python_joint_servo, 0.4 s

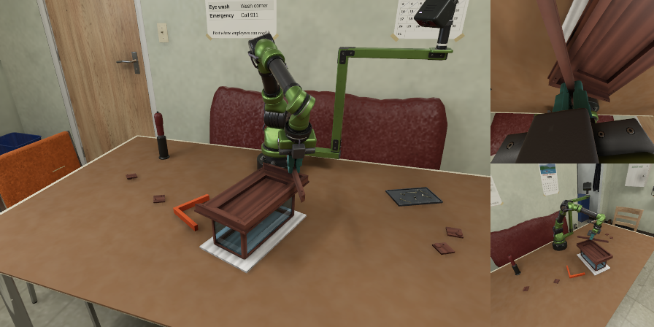R joints 9 27 42 93 -47 105 -19, 333 138 183, -32 -13 -94, 38 -93 0, 9. Camera 1206 332 625, -84 -33 -43, -35 94 -3
arm.servo_j([0.158, 0.473, 0.735, 1.623, -0.824, 1.826, -0.328])
arm.gripper.move(0.009)

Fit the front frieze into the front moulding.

arm.servo_j([0.174, 0.470, 0.726, 1.625, -0.817, 1.822, -0.326])
arm.gripper.move(0.000)
